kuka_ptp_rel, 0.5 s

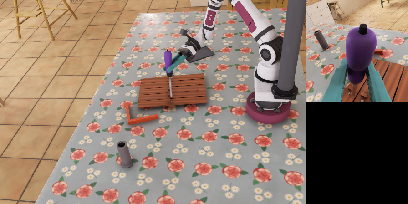R joints 42 45 114 57 87 17, 421 -73 152, 63 71 -31, 62 -71 -33, 29. Camera 111 1071 959, 26 -73 -64, -97 -22 -14

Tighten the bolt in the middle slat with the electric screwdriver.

PTP_REL {A1 -2.63, A2 -10.64, A3 5.63, A4 6.66, A5 -15.58, A6 -3.27}
GRIP(19.7)
